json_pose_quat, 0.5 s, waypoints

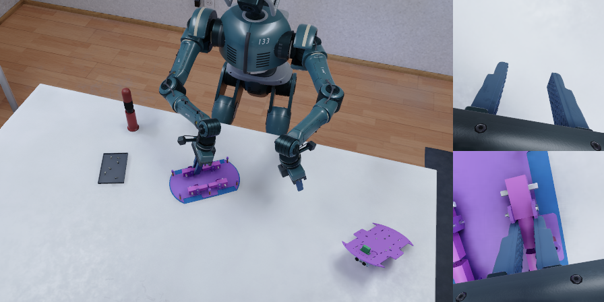R 579 -68 24, 16 -23 -96, -82 -57 -1, 14. L 588 305 95, -15 23 -96, 82 57 1, 46. Base. Camera 1630 364 1378, -64 -19 -74, -29 96 0
{"right": {"position": [0.579, -0.068, 0.024], "rotation": [0.063, 0.876, -0.461, 0.126], "gripper": 0.014}, "left": {"position": [0.588, 0.305, 0.095], "rotation": [0.120, -0.456, -0.879, -0.067], "gripper": 0.046}, "base": [0.000, 0.000, 0.000]}

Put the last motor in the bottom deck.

{"right": {"position": [0.580, -0.071, 0.022], "rotation": [0.064, 0.877, -0.461, 0.121], "gripper": 0.000}, "left": {"rotation": [0.116, -0.456, -0.880, -0.066]}}
